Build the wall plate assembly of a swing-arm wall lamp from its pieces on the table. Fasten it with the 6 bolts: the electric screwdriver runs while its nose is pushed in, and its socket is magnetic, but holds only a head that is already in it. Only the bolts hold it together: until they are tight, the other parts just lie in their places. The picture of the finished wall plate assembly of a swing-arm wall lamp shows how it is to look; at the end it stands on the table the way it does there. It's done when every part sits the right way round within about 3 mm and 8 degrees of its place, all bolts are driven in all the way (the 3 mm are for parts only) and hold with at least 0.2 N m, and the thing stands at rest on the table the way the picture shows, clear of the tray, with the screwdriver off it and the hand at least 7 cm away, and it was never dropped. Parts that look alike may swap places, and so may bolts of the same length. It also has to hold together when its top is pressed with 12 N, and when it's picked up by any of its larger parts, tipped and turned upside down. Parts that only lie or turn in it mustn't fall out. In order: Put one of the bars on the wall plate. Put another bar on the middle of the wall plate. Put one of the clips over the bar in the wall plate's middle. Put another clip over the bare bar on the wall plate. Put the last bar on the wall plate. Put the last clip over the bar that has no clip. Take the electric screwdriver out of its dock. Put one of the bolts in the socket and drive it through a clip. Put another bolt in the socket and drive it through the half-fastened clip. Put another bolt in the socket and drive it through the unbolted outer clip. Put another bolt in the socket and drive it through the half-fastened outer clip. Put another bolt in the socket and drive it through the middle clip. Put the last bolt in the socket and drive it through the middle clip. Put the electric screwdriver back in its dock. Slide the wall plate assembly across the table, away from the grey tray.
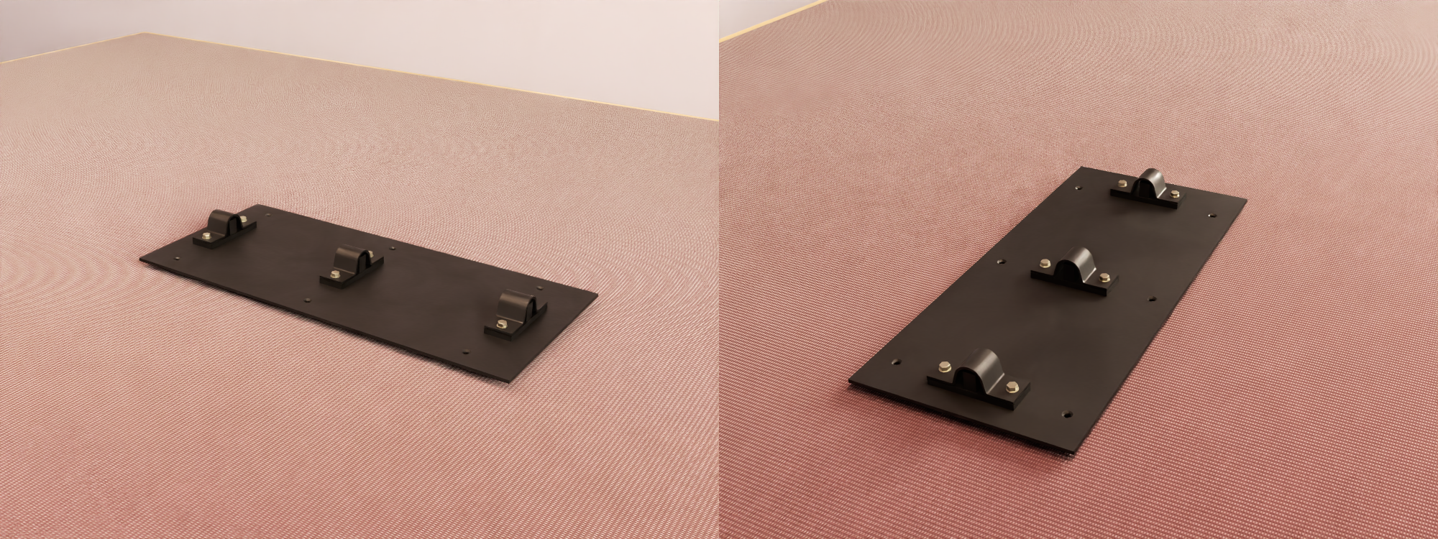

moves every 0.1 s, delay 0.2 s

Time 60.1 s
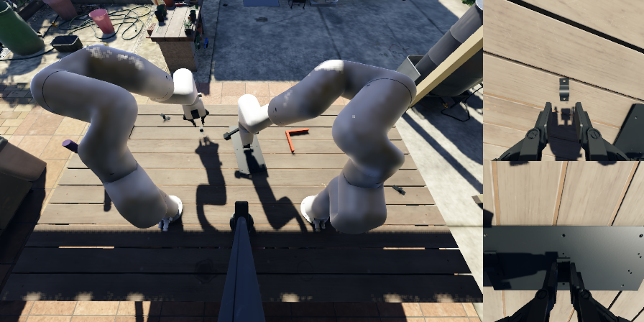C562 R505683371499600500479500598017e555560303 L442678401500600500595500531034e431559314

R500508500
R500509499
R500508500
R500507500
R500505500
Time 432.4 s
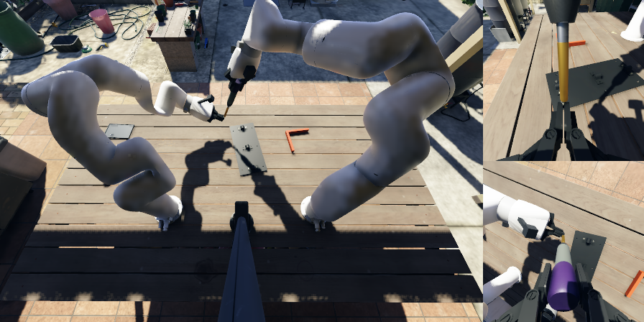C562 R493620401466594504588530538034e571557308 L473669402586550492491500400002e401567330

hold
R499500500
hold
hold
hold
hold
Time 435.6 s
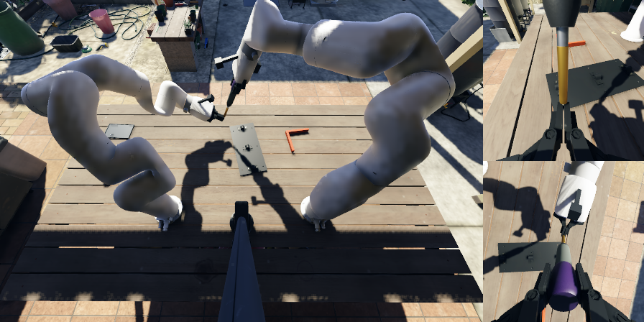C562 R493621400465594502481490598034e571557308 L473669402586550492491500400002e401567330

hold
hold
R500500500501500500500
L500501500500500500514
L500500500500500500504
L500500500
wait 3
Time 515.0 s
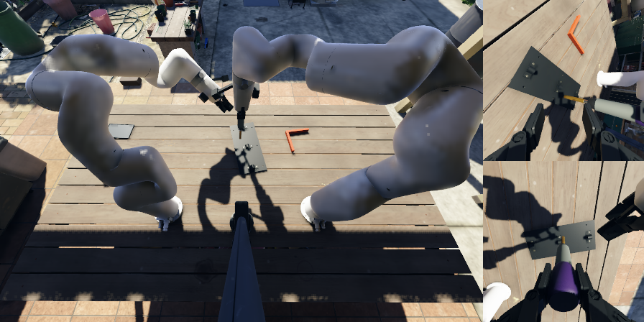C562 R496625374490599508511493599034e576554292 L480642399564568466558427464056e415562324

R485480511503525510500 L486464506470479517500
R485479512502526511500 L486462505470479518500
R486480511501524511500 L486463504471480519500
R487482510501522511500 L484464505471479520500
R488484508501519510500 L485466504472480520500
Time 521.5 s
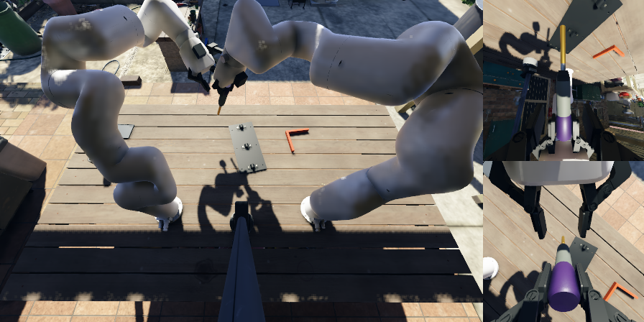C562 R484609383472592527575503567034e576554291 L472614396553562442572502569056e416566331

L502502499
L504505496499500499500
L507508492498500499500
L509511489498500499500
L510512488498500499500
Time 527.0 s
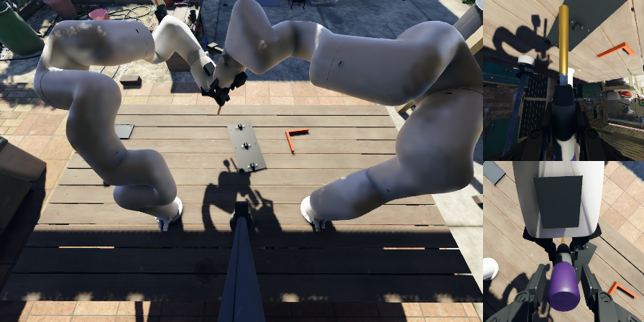C562 R484609383472592527575503566052e576554291 L481624386555559440572503569029e418562325

hold
hold
hold
R501499500
R501497499
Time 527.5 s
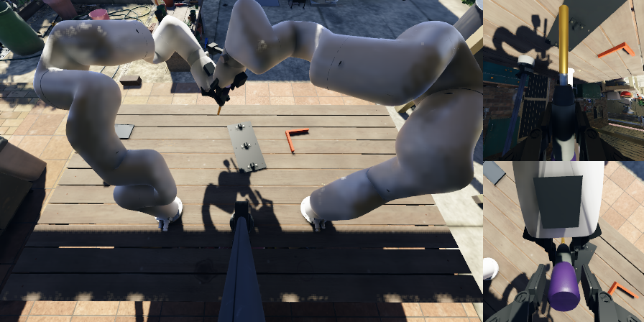C562 R484609383472592527575503566052e576554291 L481624386555559440572503569029e418562325

R502493498
R503489497
R504485496
R505483495 L499499500
R506480495 L498499499501501500500
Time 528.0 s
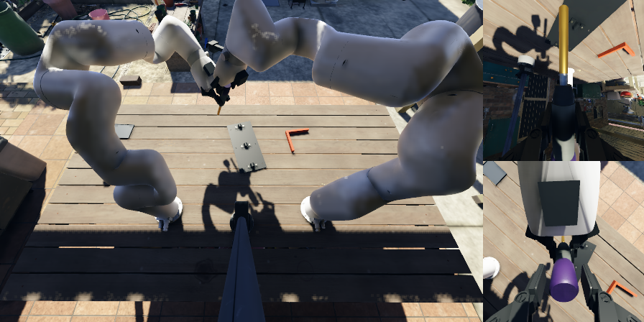C562 R485604382472592527575503566052e577554289 L481624386555559440572503569029e418562325

R506479495 L493499498501502500500
R507479494 L485500495502504501500
R507478493 L474501492503507503500
R508475492 L465501490505511503500
R508476492 L456502487505514504500
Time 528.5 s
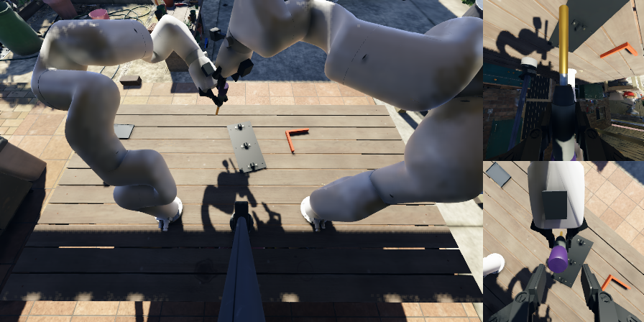C562 R488594379472592527575503566052e579554285 L476624384551561440575502566029e417561323

R508478494 L451501487505515504500
R508480495 L450501486504516505500
R507483495 L448500486503516505500
R504488496 L448501486502516504500
R502493498 L447500486502517504500
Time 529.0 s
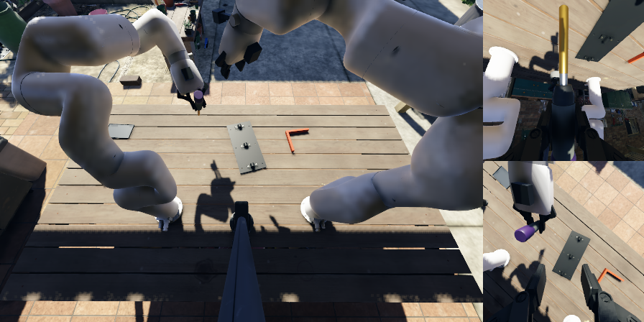C562 R493581375472592527575503566052e580554283 L448625376528570434591503541029e416559318

R501495499 L449500487501517504500
L450500487500517504500
L450502486499517504500
L452502486498517504500
L451501486497517504500
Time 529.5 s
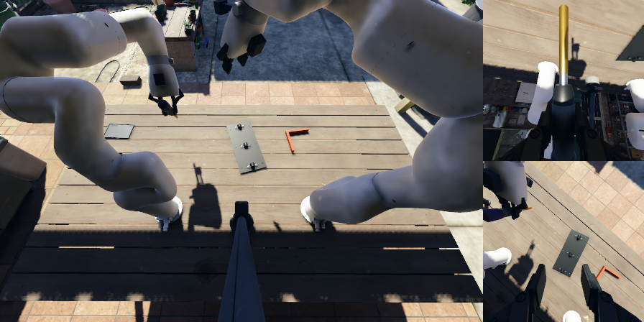C562 R494579375472592527575503566052e580554283 L423626369505573431599507515029e415557312

L448501486496517504500
L447500486496517504500
L449500486495516504500
L448500486494516504500
L448500486493516504500
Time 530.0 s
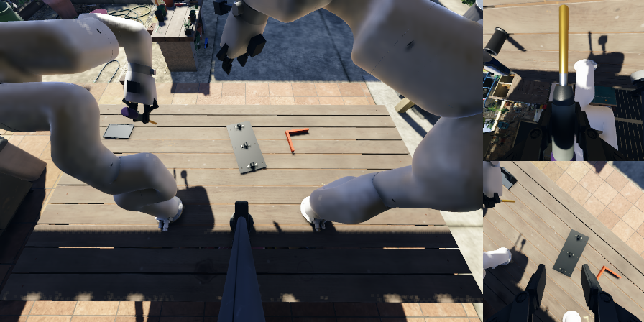C562 R494579375472592527575503566052e580554283 L395627362479568430598513483029e415555307

L449499486492516504500
L449499485491515504500
L449500485490515504500
L449499486490515504500
L449499487490514504500
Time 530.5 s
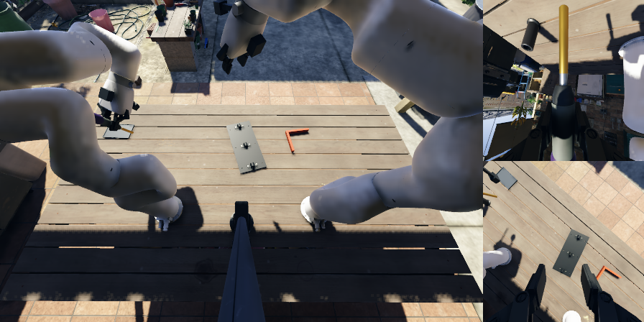C562 R494579375472592527575503566052e580554283 L367627354455555430588514455029e415555302

L449499487489513504500
L449500486488512504500
L452502487488511504500
L457504488489510503500
L466507491491508503500
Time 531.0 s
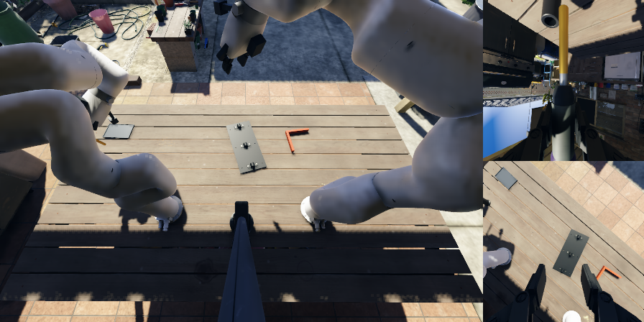C562 R494579375472592527575503566052e580554283 L340627346436537433574507434029e413554301

L478510495494506502500
L489511497496504501500
L495509498
L499506500
hold
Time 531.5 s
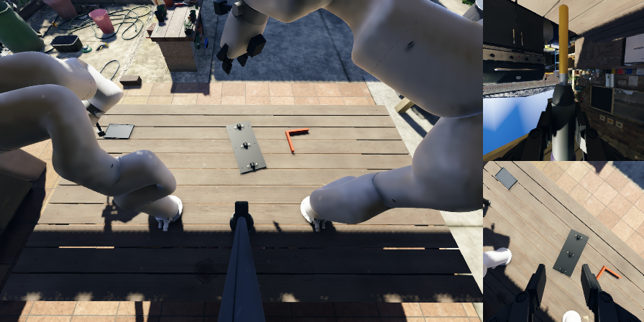C562 R494579375472592527575503566052e580554283 L326632342428527436567500426029e410555304

L500500501
hold
hold
hold
hold
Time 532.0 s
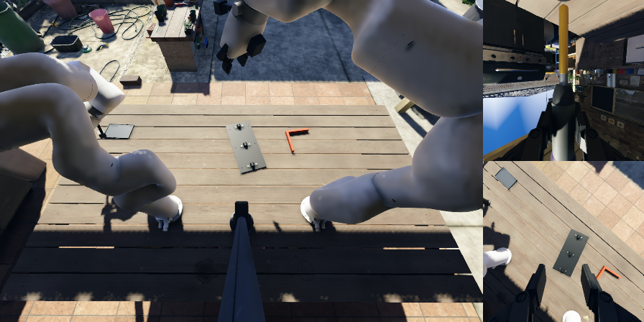C562 R494579375472592527575503566052e580554283 L326633342428527436567500425029e410555305

hold
hold
hold
hold
hold
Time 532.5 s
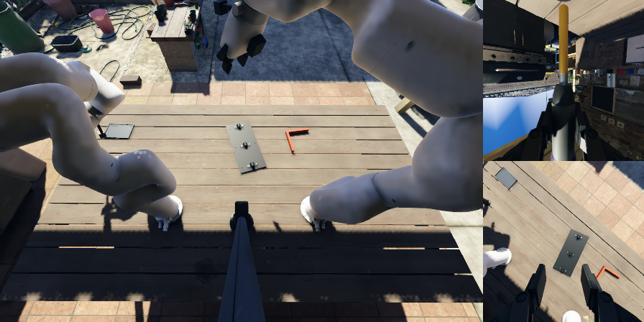C562 R494579375472592527575503566052e580554283 L326633343428527436567500425029e410555305

hold
hold
hold
hold
hold
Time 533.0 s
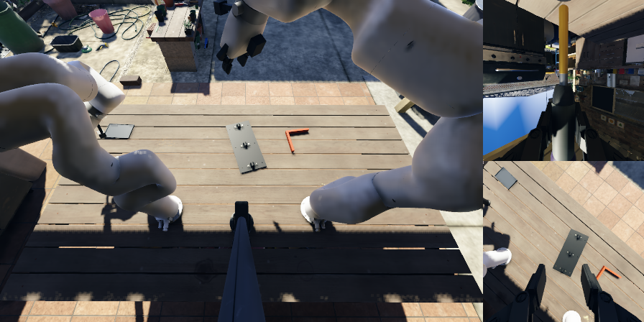C562 R494579375472592527575503566052e580554283 L326633343428527436567500425029e410555305

hold
hold
hold
hold
hold
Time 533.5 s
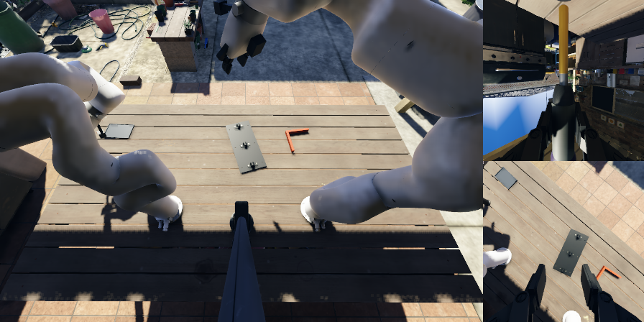C562 R494579375472592527575503566052e580554283 L326633343428527436567500425029e410555305

hold
hold
hold
hold
hold
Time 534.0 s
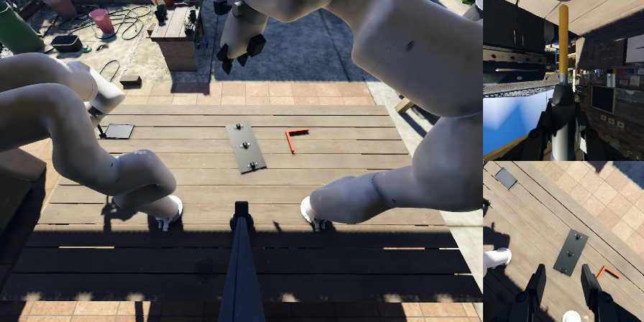C562 R494579375472592527575503566052e580554283 L326633343428527436567500425029e410555305

hold
hold
hold
hold
hold
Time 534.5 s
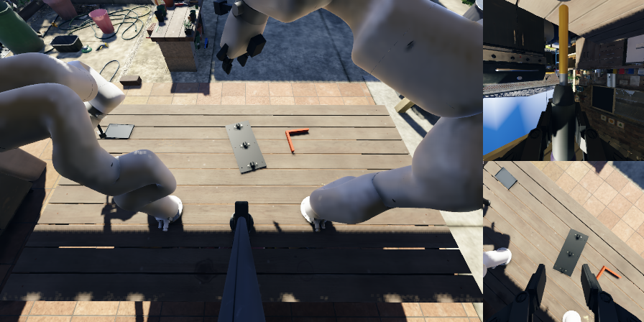C562 R494579375472592527575503566052e580554283 L326633343428527436567500425029e410555305

hold
hold
hold
hold
hold
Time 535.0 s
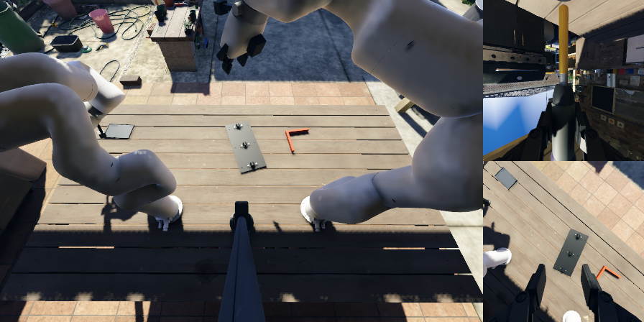C562 R494579375472592527575503566052e580554283 L326633343428527436567500425029e410555305

hold
hold
hold
hold
hold
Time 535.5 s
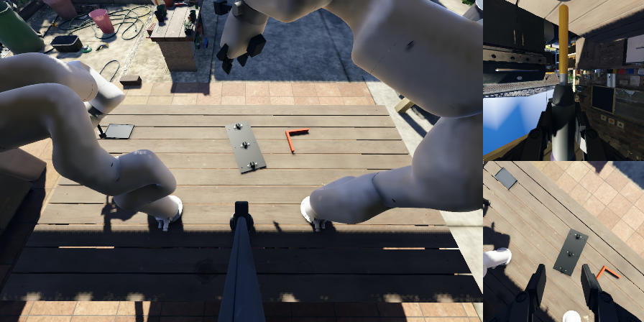C562 R494579375472592527575503566052e580554283 L326633343428527436567500425029e410555305

hold
hold
hold
hold
hold
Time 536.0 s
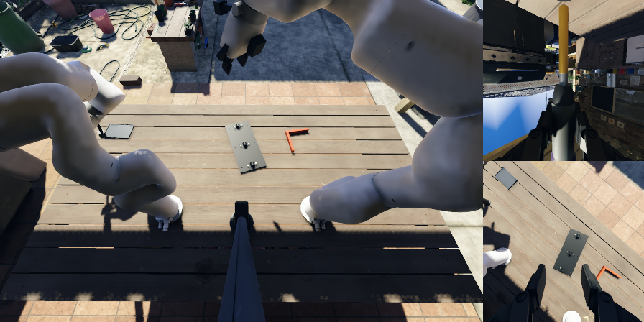C562 R494579375472592527575503566052e580554283 L326633343428527436567500425029e410555305

hold
hold
hold
hold
hold
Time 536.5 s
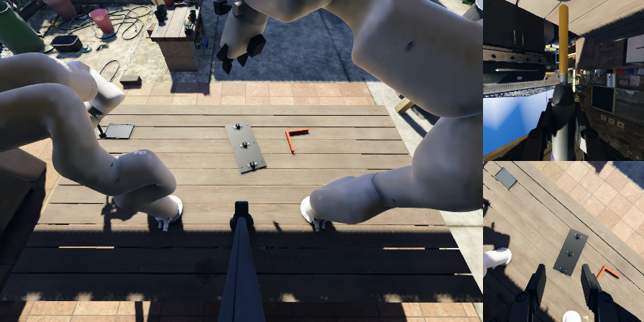C562 R494579375472592527575503566052e580554283 L326633343428527436567500425029e410555305

hold
L500501500
L500503500
L500507500
L500513500
